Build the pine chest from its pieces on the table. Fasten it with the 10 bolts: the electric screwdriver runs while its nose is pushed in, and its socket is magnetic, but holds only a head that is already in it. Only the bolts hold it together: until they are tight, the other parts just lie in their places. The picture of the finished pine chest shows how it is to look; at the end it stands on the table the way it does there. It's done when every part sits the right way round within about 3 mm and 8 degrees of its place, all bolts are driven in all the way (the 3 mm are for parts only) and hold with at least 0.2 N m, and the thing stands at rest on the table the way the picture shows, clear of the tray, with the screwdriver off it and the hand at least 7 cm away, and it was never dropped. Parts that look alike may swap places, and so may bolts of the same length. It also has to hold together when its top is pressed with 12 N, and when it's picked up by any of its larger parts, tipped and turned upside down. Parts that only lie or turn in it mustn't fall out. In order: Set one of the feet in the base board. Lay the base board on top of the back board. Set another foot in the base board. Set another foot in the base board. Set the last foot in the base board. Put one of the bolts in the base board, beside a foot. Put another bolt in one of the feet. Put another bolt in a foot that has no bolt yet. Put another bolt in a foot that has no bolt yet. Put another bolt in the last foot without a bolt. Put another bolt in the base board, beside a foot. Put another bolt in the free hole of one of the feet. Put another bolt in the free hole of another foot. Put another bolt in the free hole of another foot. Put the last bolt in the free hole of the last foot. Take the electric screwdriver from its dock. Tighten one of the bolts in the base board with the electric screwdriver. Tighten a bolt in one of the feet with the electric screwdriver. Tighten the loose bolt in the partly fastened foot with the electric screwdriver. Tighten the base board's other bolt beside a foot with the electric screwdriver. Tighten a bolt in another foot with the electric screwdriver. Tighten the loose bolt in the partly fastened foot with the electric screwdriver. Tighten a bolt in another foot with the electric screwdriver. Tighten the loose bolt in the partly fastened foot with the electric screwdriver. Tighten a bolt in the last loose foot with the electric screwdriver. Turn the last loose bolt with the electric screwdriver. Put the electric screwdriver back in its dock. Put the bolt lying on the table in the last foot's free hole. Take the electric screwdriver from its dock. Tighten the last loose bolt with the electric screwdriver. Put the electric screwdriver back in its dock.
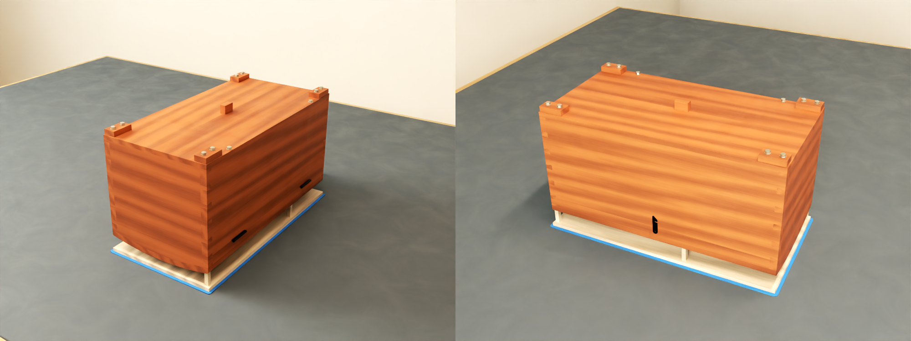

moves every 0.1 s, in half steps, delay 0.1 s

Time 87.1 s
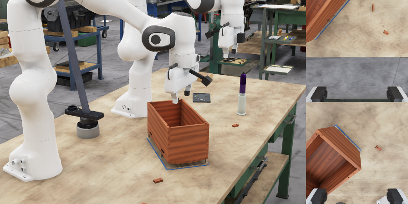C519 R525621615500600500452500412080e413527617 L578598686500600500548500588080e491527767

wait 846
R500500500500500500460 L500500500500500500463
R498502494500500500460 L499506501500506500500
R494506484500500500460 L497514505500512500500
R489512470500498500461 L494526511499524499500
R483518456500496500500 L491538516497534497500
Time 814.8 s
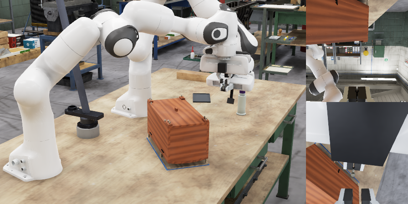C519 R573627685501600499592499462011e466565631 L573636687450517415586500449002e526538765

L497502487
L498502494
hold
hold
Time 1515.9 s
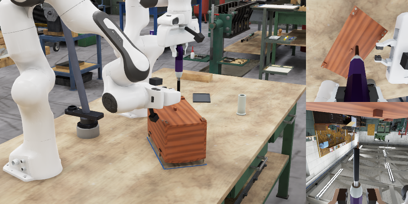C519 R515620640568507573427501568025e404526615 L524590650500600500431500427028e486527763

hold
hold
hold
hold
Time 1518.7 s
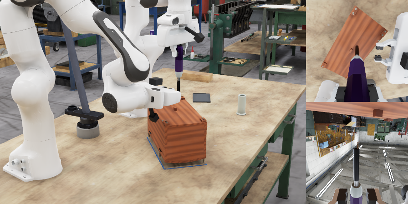C519 R515620640568507573427501568025e404526615 L524590650500600500431500427028e486527763

hold
hold
hold
hold
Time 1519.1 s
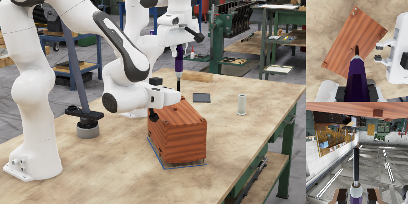C519 R515620640568507573427501568025e404526615 L524590650500600500431500427028e486527763

hold
hold
hold
hold
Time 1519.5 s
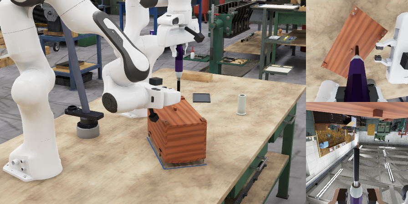C519 R515620640568507573427501568025e404526615 L524590650500600500431500427028e486527763

hold
hold
hold
hold
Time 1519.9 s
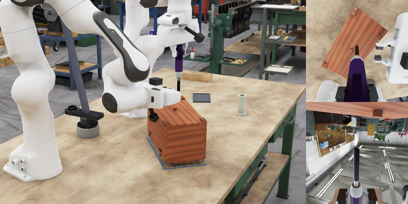C519 R515620640568507573427501568025e404526615 L524590650500600500431500427028e486527763

hold
hold
hold
hold
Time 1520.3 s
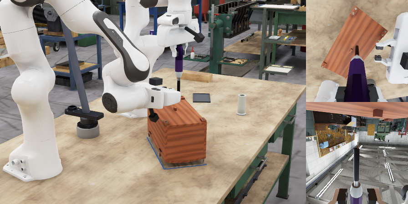C519 R515620640568507573427501568025e404526615 L524590650500600500431500427028e486527763

hold
hold
hold
hold
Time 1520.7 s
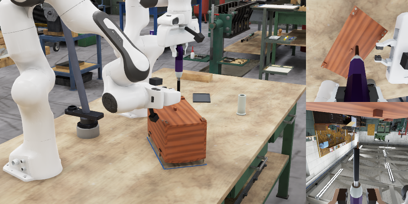C519 R515620640568507573427501568025e404526615 L524590650500600500431500427028e486527763

hold
hold
hold
hold
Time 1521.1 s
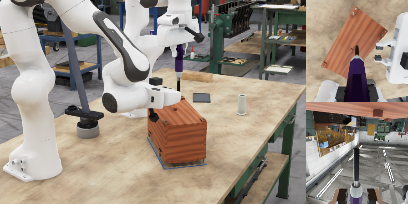C519 R515620640568507573427501568025e404526615 L524590650500600500431500427028e486527763

hold
hold
hold
hold
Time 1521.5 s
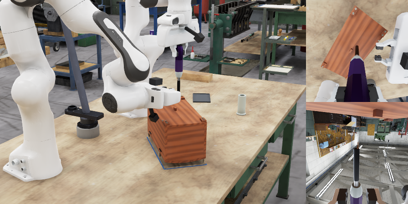C519 R515620640568507573427501568025e404526615 L524590650500600500431500427028e486527763

hold
hold
hold
hold
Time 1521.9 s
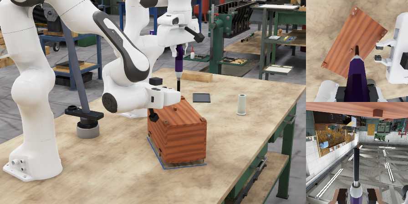C519 R515620640568507573427501568025e404526615 L524590650500600500431500427028e486527763

hold
hold
hold
hold
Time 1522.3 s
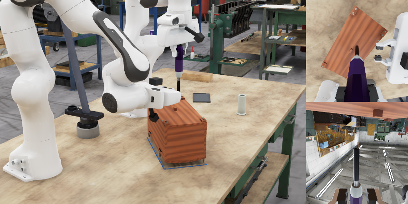C519 R515620640568507573427501568025e404526615 L524590650500600500431500427028e486527763

hold
hold
hold
hold
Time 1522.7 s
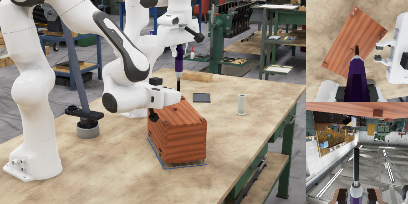C519 R515620640568507573427501568025e404526615 L524590650500600500431500427028e486527763

hold
hold
hold
hold
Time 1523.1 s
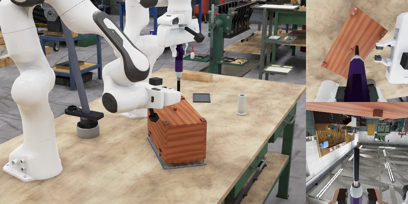C519 R515620640568507573427501568025e404526615 L524590650500600500431500427028e486527763

hold
hold
hold
hold
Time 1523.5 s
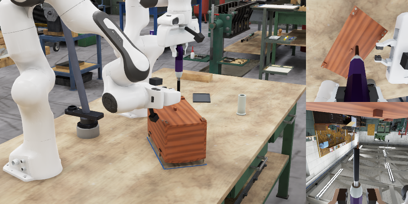C519 R515620640568507573427501568025e404526615 L524590650500600500431500427028e486527763

hold
hold
hold
hold
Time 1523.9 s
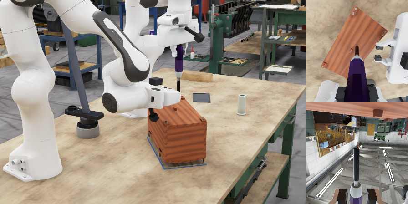C519 R515620640568507573427501568025e404526615 L524590650500600500431500427028e486527763

hold
hold
hold
hold
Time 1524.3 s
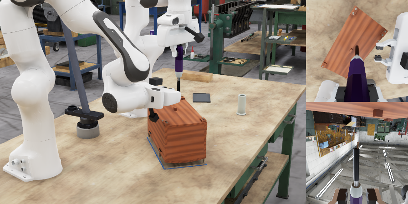C519 R515620640568507573427501568025e404526615 L524590650500600500431500427028e486527763

hold
hold
hold
hold
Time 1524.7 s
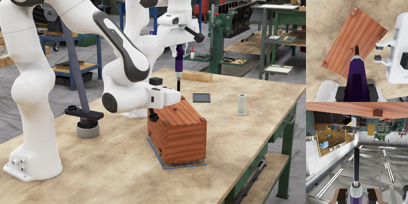C519 R515620640568507573427501568025e404526615 L524590650500600500431500427028e486527763

hold
hold
hold
hold
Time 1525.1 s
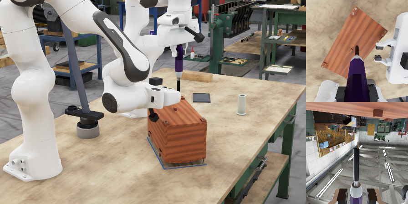C519 R515620640568507573427501568025e404526615 L524590650500600500431500427028e486527763

hold
hold
hold
hold
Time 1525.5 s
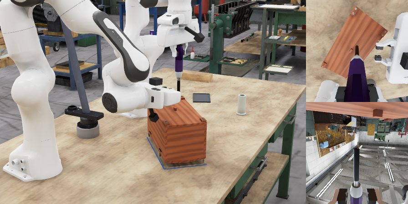C519 R515620640568507573427501568025e404526615 L524590650500600500431500427028e486527763

hold
hold
hold
hold
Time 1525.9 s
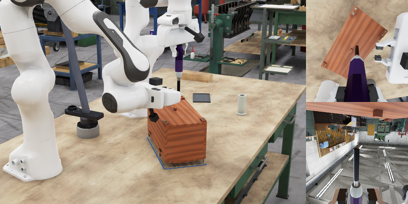C519 R515620640568507573427501568025e404526615 L524590650500600500431500427028e486527763

hold
hold
hold
hold
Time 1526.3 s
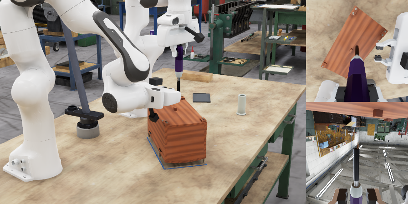C519 R515620640568507573427501568025e404526615 L524590650500600500431500427028e486527763

hold
hold
hold
hold
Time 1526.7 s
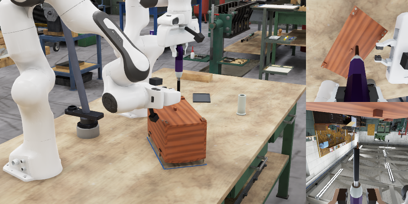C519 R515620640568507573427501568025e404526615 L524590650500600500431500427028e486527763

hold
hold
hold
hold
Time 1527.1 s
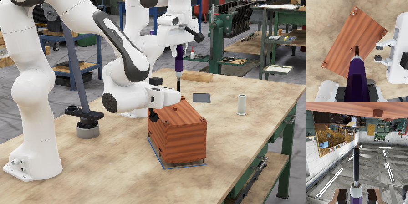C519 R515620640568507573427501568025e404526615 L524590650500600500431500427028e486527763

hold
L501498504
L502500511
L504502526
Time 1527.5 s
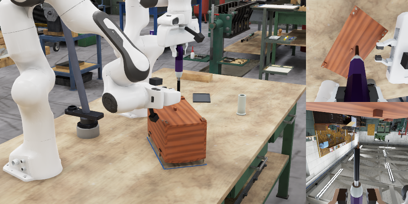C519 R515620640568507573427501568025e404526615 L525590651500600500431500428028e486527764

L506504543
L509502561
L512502577
L516504593
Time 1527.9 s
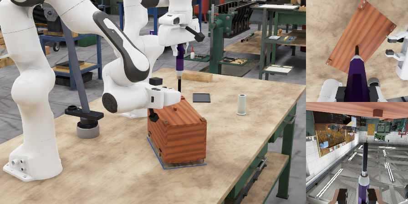C519 R515620640568507573427501568025e404526615 L527591663500600500431500428028e482526774

L517506603
L517510603
L516512596
L512516583
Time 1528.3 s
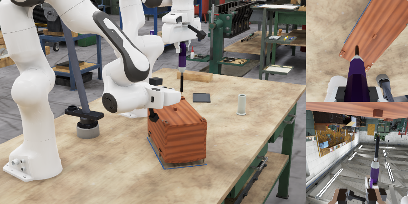C519 R515620640568507573427501568025e404526615 L530594684500600499431499428028e474528790

L509518567
L507518550503500500500
L505518533
L503516519
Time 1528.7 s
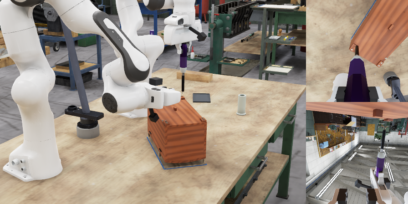C519 R515620640568507573427501568025e404526615 L532598695500600500431500428028e471530797

L502514509
L501508501
L500504500
hold
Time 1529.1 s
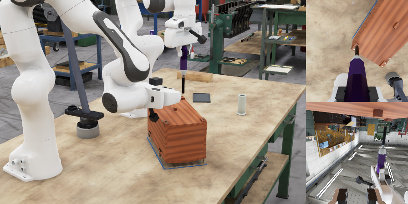C519 R515620640568507573427501568025e404526615 L532601696499600501431500428028e470530798

L500500500
hold
hold
hold
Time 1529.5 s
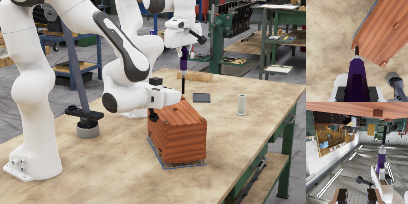C519 R515620640568507573427501568025e404526615 L532601696500600500431500428028e470530798

hold
hold
hold
hold
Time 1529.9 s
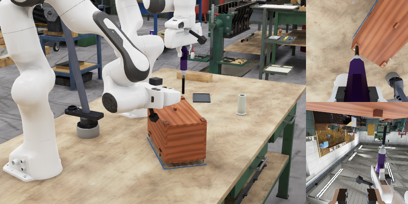C519 R515620640568507573427501568025e403526615 L532601696500600501431500428028e470530798

hold
hold
hold
hold
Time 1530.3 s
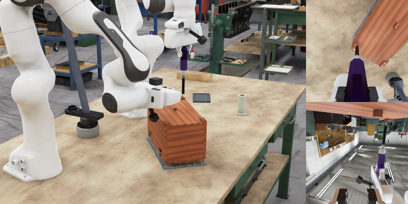C519 R515620640568507573427501568025e404526615 L532601696500600500431500428028e470530798

hold
hold
hold
hold
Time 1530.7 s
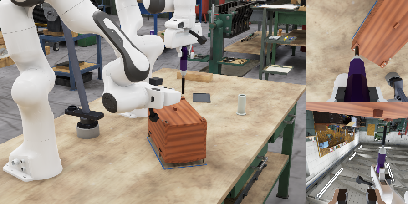C519 R515620640568507573427501568025e404526615 L532601696500600501431500428028e470530798

hold
hold
hold
hold
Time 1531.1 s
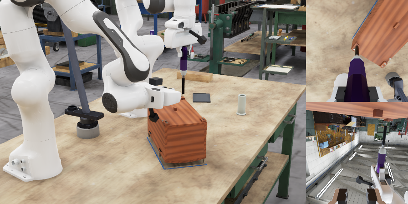C519 R515620640568507573427501568025e404526615 L532601696500600501431500428028e470530798

hold
hold
hold
hold
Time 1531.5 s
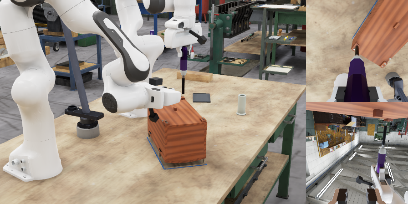C519 R515620640568507573427501568025e404526615 L532601696500600500431500428028e470530798

hold
hold
hold
hold
